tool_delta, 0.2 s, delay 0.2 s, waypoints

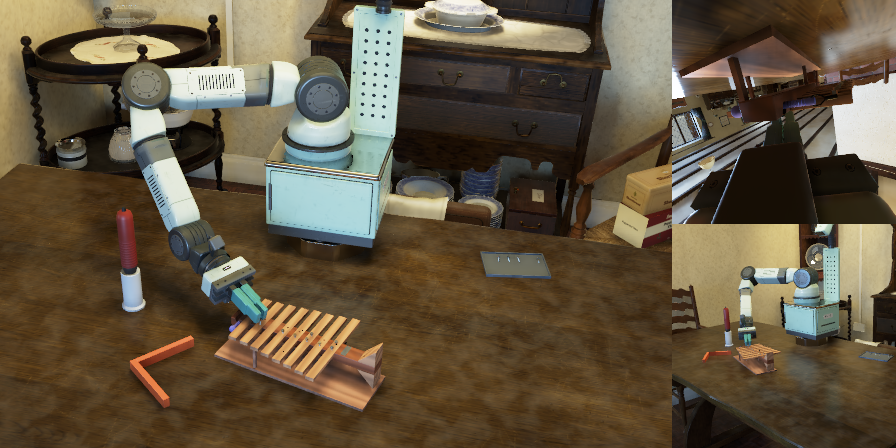R -114 989 1309, 66 28 -70, 73 -3 68, 6. Camera 1072, 2 51 86, 100 -4 0

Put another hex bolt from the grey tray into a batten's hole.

R502500499499493500494
